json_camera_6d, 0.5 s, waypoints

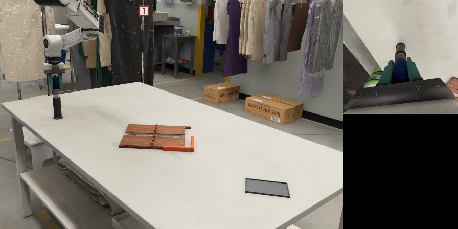R -591 -140 1879, -3 95 31, 89 -12 44, 34. Base. Camera 644, 3 -95 -32
{"arm": {"position": [-0.591, -0.140, 1.879], "rotation": [-0.457, -0.289, 0.842, 0.889, -0.120, 0.441], "gripper": 0.034}, "base": [0.000, 0.000, 0.000]}

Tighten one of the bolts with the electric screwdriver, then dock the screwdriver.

{"arm": {"position": [-0.592, -0.142, 1.878], "rotation": [-0.457, -0.288, 0.842, 0.889, -0.121, 0.442], "gripper": 0.054}, "base": [0.000, 0.000, 0.000]}
